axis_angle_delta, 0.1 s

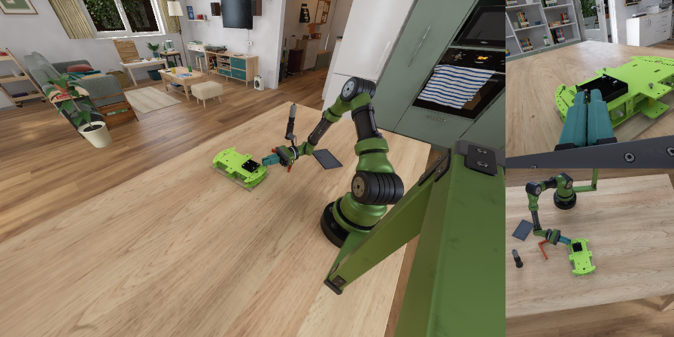R 387 -22 69, 44 90 -7, 90 -44 0, 6. Camera 37 439 553, 50 -54 -67, -73 -68 0

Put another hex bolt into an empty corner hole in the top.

position: 0.1 0.1 -0.3; rotation: -0.81 0.45 -0.37 0.1; gripper: 0.0
